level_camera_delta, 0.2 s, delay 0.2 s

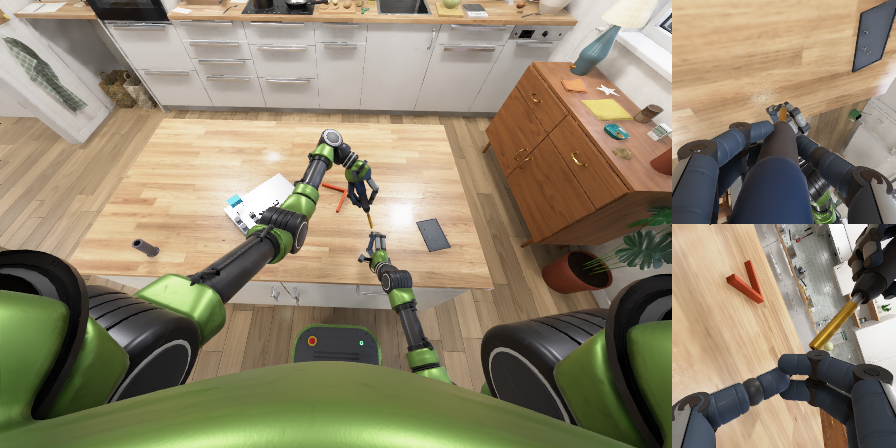R 144 789 405, -10 11 99, 30 -94 14, 0, tips 0 -4 128, 12 4 130, -12 2 130. L 107 666 477, 29 83 -47, 91 -40 -13, 18, tips 0 17 144, 12 -18 146, -12 -20 146. Base. Camera 876, 0 87 50, 100 0 0

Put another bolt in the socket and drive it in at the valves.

Rt500501500i500499499m500500499 L503509494500500500485t500472486i500522491m500527489 B500500500
